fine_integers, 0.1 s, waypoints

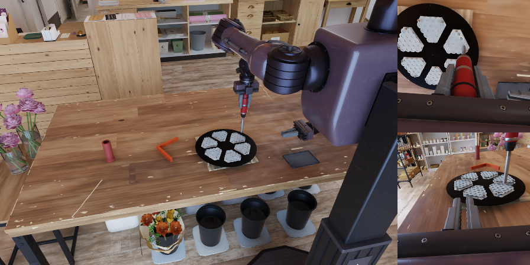R 451 -44 875, 0 99 -12, 100 0 0, 8. L 579 123 988, 0 0 -100, 2 -100 0, 29. Base. Camera -520 563 1644, 80 -16 -58, -20 -98 -1
45105,-4439,87516,-13030,-12988,-11472,772,57934,12343,98806,-31402,-251,-18,2921,0,0,0

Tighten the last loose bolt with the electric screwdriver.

45156,-4480,87526,-13142,-12975,-11409,886,56042,11230,97885,-31385,0,-8,30,-13,-70,-1
